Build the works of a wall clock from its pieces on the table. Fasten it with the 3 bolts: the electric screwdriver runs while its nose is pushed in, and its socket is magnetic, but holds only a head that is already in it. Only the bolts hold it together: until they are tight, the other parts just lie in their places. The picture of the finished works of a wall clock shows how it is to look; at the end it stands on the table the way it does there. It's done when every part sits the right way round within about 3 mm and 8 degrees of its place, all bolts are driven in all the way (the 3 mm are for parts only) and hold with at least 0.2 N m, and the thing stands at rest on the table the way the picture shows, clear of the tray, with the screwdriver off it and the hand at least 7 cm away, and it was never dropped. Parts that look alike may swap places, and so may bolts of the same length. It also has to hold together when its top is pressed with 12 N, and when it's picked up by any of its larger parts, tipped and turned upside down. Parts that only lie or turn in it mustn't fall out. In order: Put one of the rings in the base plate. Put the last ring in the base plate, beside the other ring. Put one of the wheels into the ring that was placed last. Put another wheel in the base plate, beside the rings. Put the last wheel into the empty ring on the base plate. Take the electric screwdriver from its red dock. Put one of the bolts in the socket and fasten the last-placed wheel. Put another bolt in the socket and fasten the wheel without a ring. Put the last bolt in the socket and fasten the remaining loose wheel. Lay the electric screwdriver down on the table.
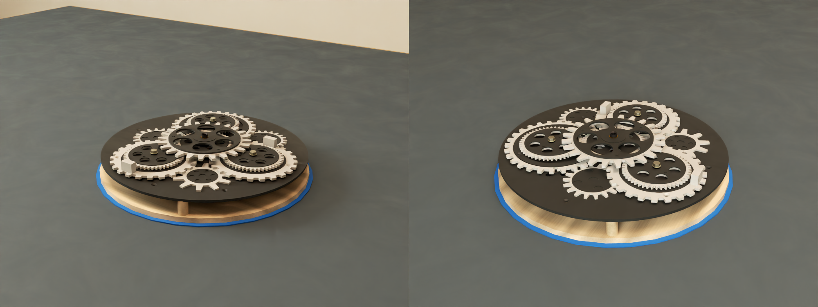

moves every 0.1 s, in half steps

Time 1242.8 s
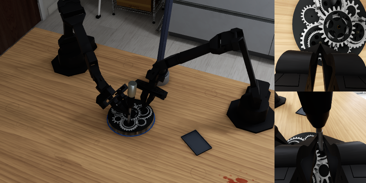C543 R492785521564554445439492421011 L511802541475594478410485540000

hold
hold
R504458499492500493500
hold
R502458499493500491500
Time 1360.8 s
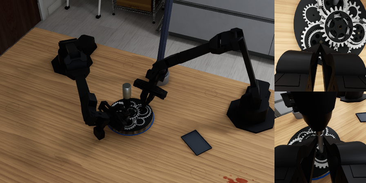C543 R494785525572542556562498422011 L511802542474594478410485540000

hold
hold
hold
hold
hold
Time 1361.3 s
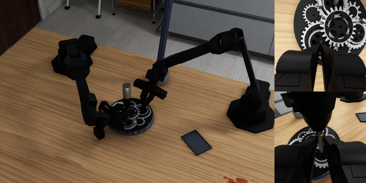C543 R494785525572542556562498422011 L511802542474594478410485540000

hold
hold
hold
hold
hold
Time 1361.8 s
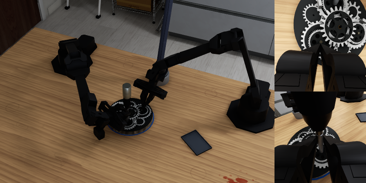C543 R494785525572542556562498422011 L511802542474594478410485540000

hold
hold
hold
R497484493496502498519
R502490496494500499500
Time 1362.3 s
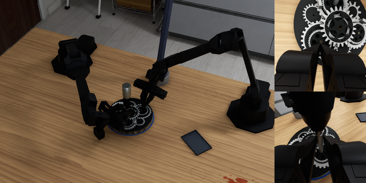C543 R494785525572542556562498422017 L511802542474594478410485540000

R503494498
R507494499493500501500
R507488499
R504466499492504499500
R502448496490512497500
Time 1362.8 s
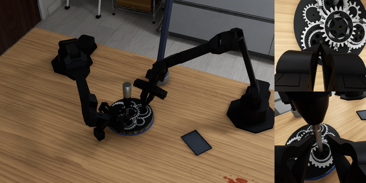C543 R494788525571543555562499421030 L511802542474594478410485540000

R500438490490528497500
R499426483489546496500
R497430480490562497500
R495440481492572499500
R495446484494576502500
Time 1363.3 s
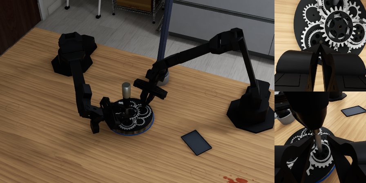C543 R494786522585544529532501405030 L511802542474594478410485540000

R494452487494578502500
R494454489495580504500
R493456491495580504500
R494458492495580504500
R493460495495580504500
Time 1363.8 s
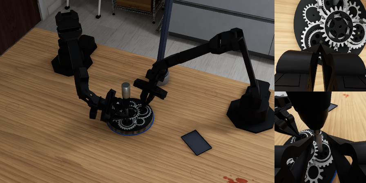C543 R493786520587548488484503401030 L511802542474594478410485540000

R493462495495580507500
R490464497495576507500
R490464500495566504500
R490466503497552502470
R493464503496534501500
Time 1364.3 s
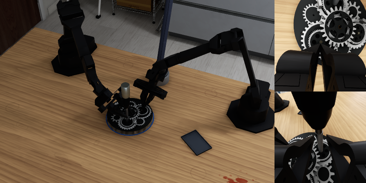C543 R491787520567554449438502421023 L511802542474594478410485540000

hold
hold
hold
hold
R502460496
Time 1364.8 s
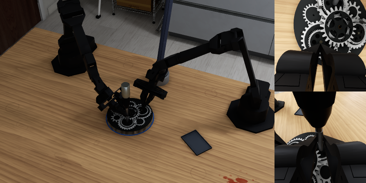C543 R490787521564555446434502425011 L511802542474594478410485540000

R504472492495498497500
R507482489495490497500
R511480488495476497500
R513478487493460495500
R514478489492446496500
